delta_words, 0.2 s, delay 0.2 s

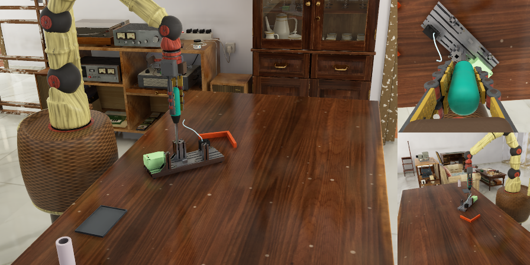R -109 575 1594, 0 100 1, -34 1 -94, 36. Base. Camera 809, -2 39 92, 100 4 0

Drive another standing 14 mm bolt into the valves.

R right 0 ccw 18 close 10
